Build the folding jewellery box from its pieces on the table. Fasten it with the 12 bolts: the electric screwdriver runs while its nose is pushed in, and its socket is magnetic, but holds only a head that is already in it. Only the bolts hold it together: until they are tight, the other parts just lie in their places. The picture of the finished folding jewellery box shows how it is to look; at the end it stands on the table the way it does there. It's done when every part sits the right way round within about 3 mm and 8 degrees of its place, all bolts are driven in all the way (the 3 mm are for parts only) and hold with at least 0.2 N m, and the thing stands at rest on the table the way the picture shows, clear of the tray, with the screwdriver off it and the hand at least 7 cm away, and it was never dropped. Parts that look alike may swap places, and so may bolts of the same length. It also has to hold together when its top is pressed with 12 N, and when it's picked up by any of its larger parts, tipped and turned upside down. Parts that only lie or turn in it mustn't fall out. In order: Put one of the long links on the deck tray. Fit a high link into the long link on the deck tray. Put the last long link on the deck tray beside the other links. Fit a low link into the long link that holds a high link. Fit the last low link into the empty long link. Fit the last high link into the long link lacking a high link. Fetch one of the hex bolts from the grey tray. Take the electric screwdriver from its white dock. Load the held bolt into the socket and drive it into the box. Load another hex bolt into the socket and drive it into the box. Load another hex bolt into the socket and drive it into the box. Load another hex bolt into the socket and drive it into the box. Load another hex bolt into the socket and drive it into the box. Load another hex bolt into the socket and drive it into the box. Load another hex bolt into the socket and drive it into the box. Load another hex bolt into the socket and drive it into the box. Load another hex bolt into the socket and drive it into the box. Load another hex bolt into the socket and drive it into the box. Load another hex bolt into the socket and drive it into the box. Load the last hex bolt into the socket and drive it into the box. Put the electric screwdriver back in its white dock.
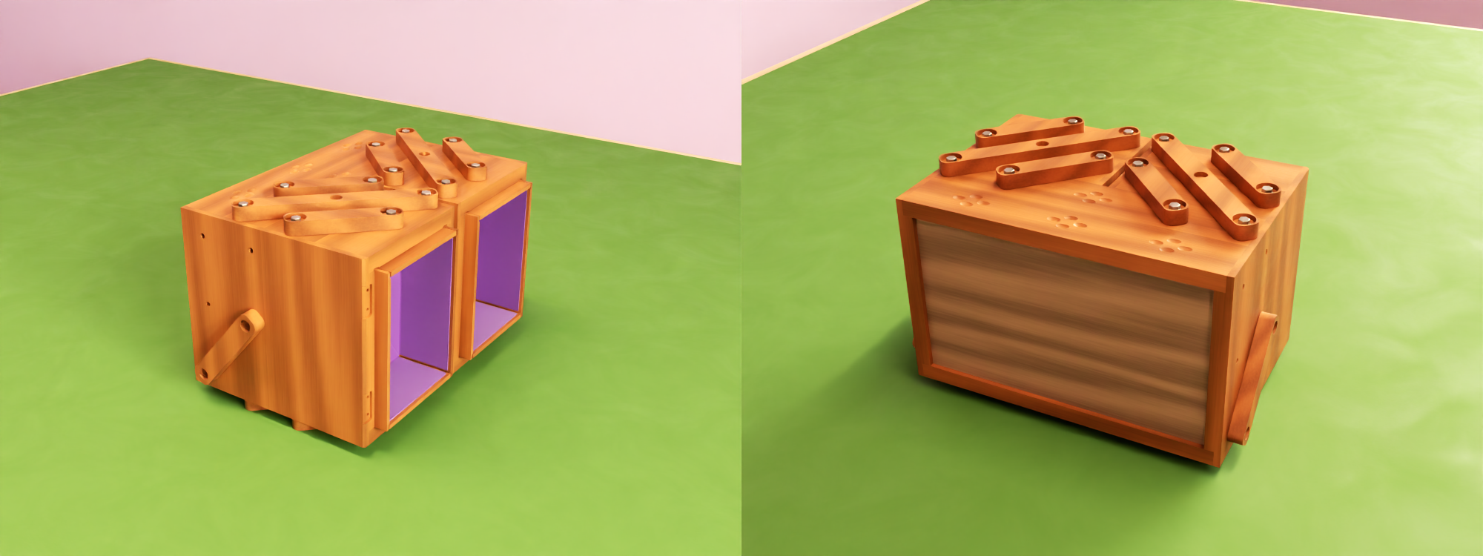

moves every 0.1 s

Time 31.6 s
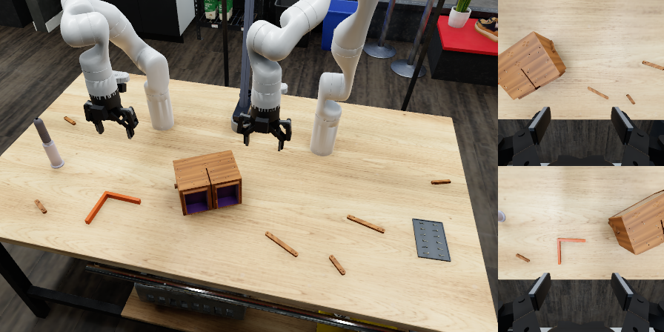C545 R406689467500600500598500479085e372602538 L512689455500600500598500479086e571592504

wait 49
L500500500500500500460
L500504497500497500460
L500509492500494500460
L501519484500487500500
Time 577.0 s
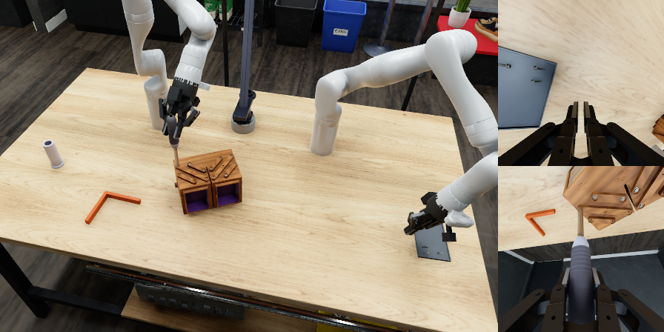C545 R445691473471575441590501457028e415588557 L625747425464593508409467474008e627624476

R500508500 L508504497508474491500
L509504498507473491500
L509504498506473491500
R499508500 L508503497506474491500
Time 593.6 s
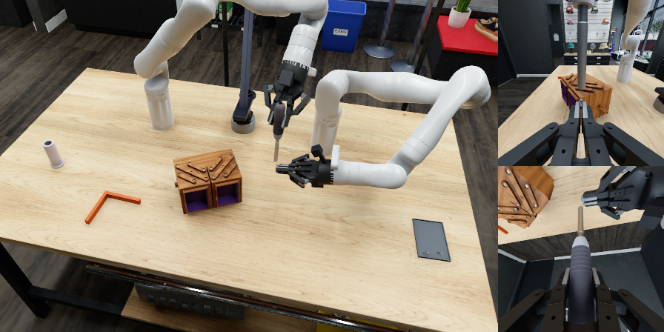C545 R522669459472575440590499457028e468616525 L525715459403514522522500598002e652654477

hold
hold
L500501500
hold
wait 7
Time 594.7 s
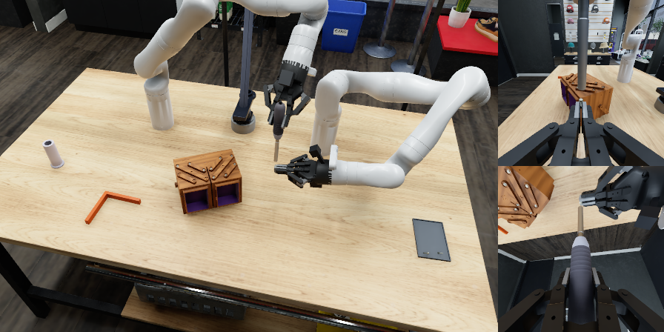C545 R522669459472575440590499457028e468616525 L525715459403514521521499598002e652654477

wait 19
R500502499
R501505499
R501507499
R501506500
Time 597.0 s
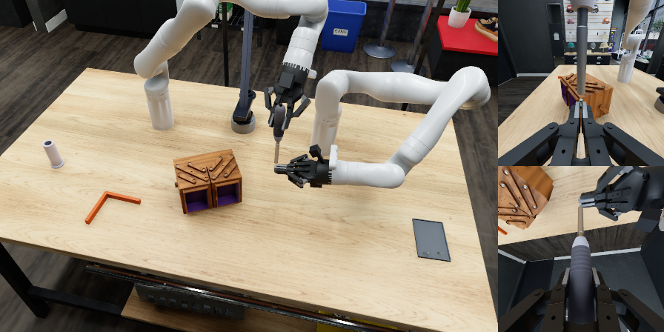C545 R522671458472575440590499457028e468616525 L525715459403514521521499598002e652654477

R500505500
R499505500
R499504500
R500502500
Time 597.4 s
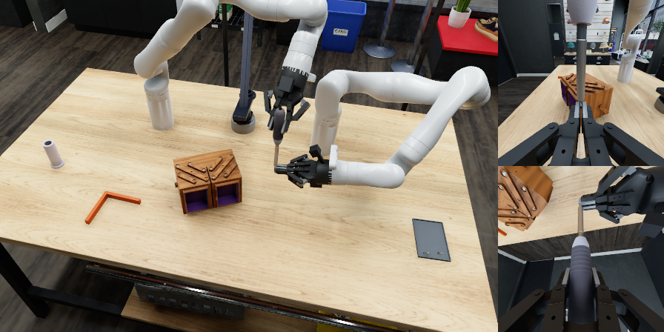C545 R522674458472575440590499457028e468616525 L525715459403514521521499598002e652654477

R500500500
R499501499
hold
R502501501 L500499501
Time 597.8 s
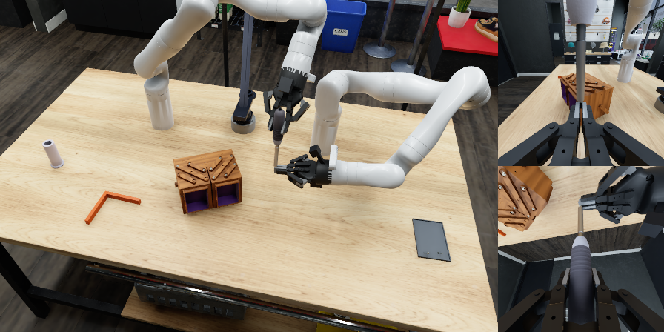C545 R522674458472575440590499457028e467616524 L525715459403514521521499598002e652654477

R502501502500500500500
R499501503
R498502500
R500502496
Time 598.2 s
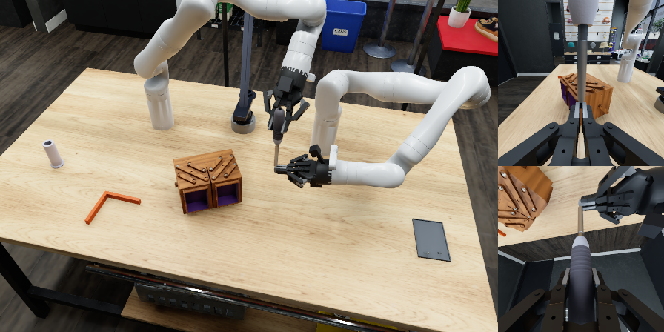C545 R522674458472575440590499457028e467616525 L525715459403515521521499598002e652654477

R502502497
R502502502
R501502503
R499502499
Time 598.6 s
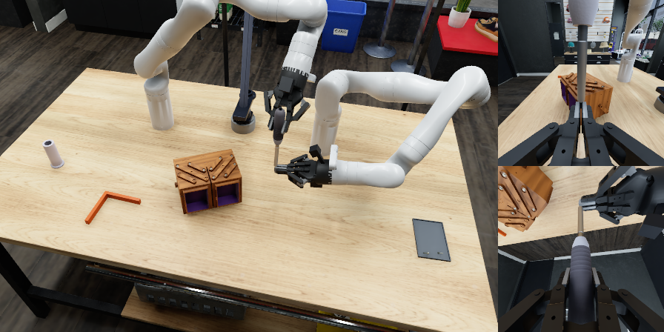C545 R522674459472575440590499457028e468616525 L525715459403515521521499598002e652654477

R499502497
R502503498
R502503500
R500503502
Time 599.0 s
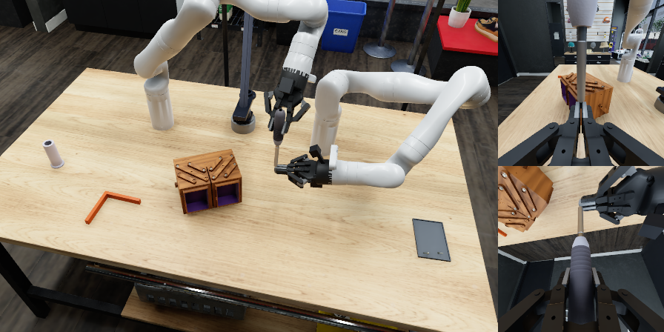C545 R522674458472575440590499457028e468617524 L525715459403515521521499598002e652654477

R499503501
R501506499
R503509499
R503511499
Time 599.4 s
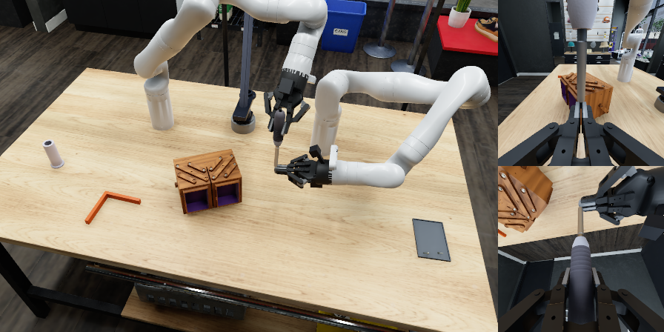C545 R522675458472575440590499457028e468617524 L525715459403515521521499598002e652654477

R503510500
hold
R502503500
R501500500
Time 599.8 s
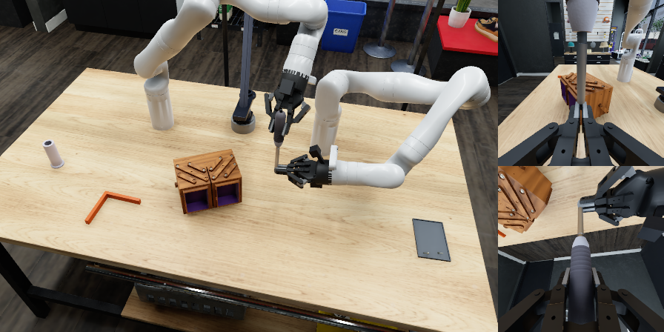C545 R523675458472575440590499457028e468617524 L525715459403515521522499598003e652654477

R501498500
R500499500
R500500499
hold
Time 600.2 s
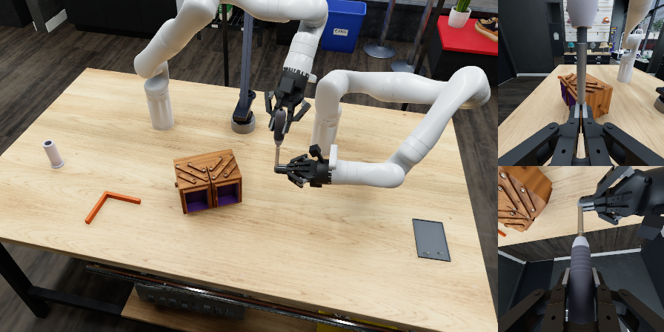C545 R522674458472575440590499457028e468617525 L525715459403514521522499598002e652654477

hold
R500502500
hold
hold
hold
hold
hold
hold
hold
R500501500
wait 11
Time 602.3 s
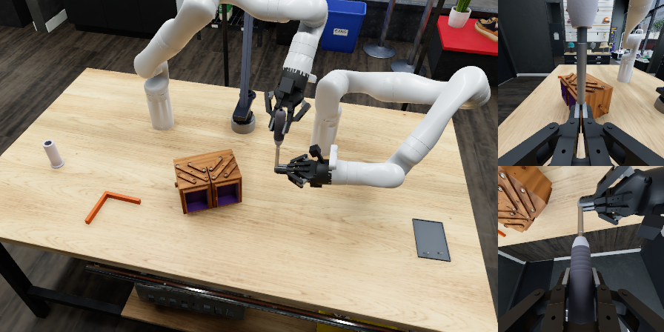C545 R522674458472575440590499457028e468616525 L525715459403514521522499598002e652654477

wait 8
L500499500500500501503
hold
hold
hold
